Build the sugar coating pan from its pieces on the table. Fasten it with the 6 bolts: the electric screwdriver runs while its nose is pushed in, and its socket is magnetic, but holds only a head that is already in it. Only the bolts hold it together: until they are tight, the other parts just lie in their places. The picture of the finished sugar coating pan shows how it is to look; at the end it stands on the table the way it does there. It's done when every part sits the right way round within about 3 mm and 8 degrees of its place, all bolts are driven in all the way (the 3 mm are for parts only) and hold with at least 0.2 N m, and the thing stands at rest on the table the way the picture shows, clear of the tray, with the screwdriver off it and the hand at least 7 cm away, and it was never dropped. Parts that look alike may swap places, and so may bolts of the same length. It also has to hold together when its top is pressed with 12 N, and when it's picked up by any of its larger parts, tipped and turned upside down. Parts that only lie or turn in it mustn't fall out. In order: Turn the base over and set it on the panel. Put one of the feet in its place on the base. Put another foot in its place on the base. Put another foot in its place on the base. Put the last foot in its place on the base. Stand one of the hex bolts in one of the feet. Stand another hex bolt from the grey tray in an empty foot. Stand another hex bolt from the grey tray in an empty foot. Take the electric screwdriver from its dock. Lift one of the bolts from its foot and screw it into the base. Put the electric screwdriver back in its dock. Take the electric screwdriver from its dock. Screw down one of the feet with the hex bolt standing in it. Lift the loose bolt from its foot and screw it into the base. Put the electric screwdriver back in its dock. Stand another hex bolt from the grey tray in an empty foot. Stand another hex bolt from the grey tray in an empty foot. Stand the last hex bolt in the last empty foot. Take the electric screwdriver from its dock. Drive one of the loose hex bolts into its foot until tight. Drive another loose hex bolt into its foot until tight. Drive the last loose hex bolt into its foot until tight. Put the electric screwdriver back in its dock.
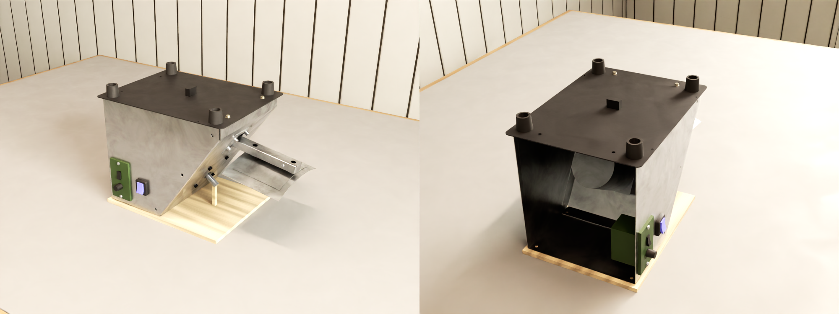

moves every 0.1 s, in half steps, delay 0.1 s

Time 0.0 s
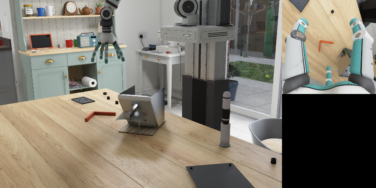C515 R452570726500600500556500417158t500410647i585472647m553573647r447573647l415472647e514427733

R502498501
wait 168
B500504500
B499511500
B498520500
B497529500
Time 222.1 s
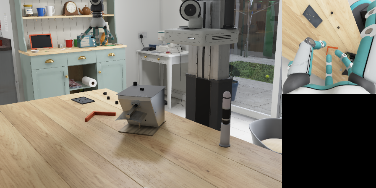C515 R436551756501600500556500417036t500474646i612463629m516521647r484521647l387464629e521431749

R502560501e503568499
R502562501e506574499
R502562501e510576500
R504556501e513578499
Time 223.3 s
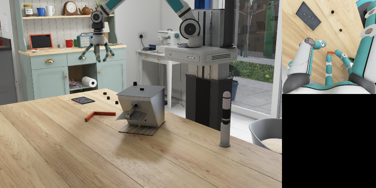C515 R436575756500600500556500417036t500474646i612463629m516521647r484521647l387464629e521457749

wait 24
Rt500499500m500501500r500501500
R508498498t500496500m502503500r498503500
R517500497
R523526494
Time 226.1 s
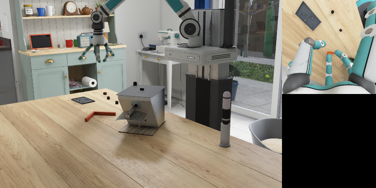C515 R436575756501600500556500417038t500473646i612463629m516522647r484522647l387464629e521457748

R529560493
R533584491
R534588489
R536588490
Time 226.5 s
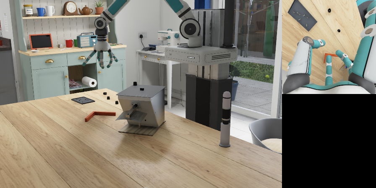C515 R442586755501600500556500417044t500470646i612463629m517524647r483524647l387464629e519458748

R534586492
R533586491
R533586491
R534586492
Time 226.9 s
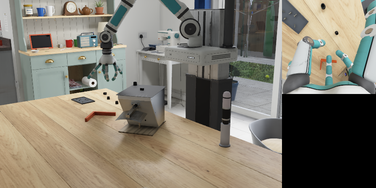C515 R450608752501600500556500417044t500470646i612463629m518524647r483524647l387464629e510466748

R533582494
R528568495
R516550494
R508530496
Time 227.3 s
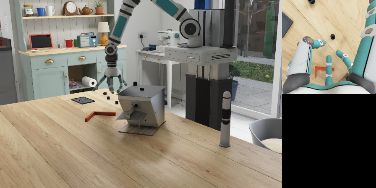C515 R455624751501600500556500417044t500470646i612463629m518524647r483524647l387464629e504472748

R506512499
R504502501
hold
hold
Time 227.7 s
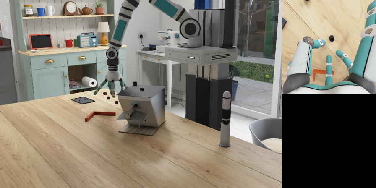C515 R456628750500600500556500417044t500470646i612463629m518524647r483524647l387464629e502474748

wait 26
Rm499499500r501499500
R508510506t500503500m498497500r502497500
R517524514t500502499i500500501m499498499r501498499l501500501
R518532517t500505498i498501502m497496498r503496498l503501503
R511530515499500502500t500508497i495502505m495493497r505493497l506502505
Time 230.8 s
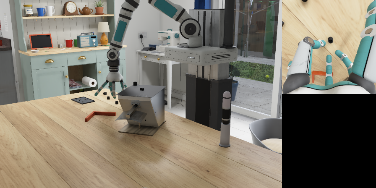C515 R458631751501600500556500417040t500472646i613463629m516522647r484522647l387464629e500476749

R508528510i494502505l506502505
R505524503i494502505l506502505
R503520499t500503499i494502505m498497499r502497499l506502505
R500516500t500495503i506498495m503505502r497505502l494498495
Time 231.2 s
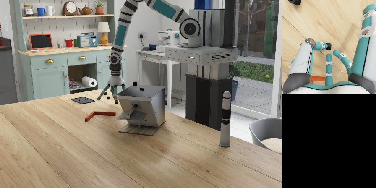C515 R459638753500600500556500417024t500479643i606465634m512516644r488516644l394466635e497481751

R502512501m504505503r496505503
R502506501
R502502501
R502502501
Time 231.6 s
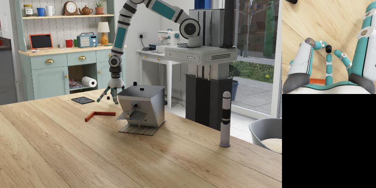C515 R459640754500600500556500417034t500475646i612463630m515520646r485520646l389464630e496482751

Rm500501500r500501500
hold
R503498499t500502500m498498500r502498500
Rt500504500m497496500r503496500
Rt500504500
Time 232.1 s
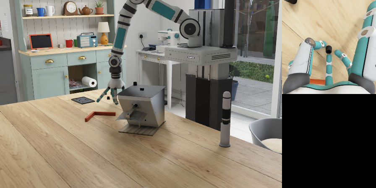C515 R459641754500600500556500417034t500475646i613463629m514520647r486520647l388464630e496483751

Rt500504500m497496500r503496500
Rt500504500m497496500r503496500
Rt500504500m497496500r503496500
Rt500504501m497495500r503495500
